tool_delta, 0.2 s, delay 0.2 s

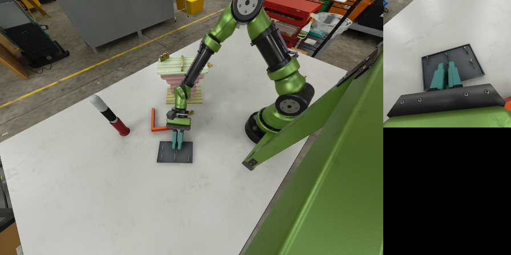R -62 505 213, -11 63 -77, -99 0 14, 12. Camera 1291, 0 86 51, 100 0 0

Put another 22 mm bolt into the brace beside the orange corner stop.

R497501502500500500497
